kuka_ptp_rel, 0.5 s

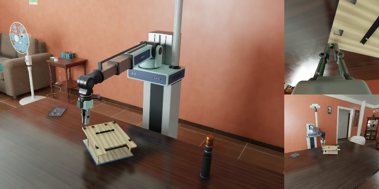R joints -4 84 124 125 -1 -81 15, 766 44 123, 5 -2 -100, 20 98 -1, 11. Torso joints 690. Base. Camera 1731 1055 792, -78 -52 -35, -56 83 3

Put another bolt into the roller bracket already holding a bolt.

PTP_REL {A1 0.19, A2 0.17, A3 -0.4, A4 -0.5, A5 0.34, A6 -0.16, A7 0.28}
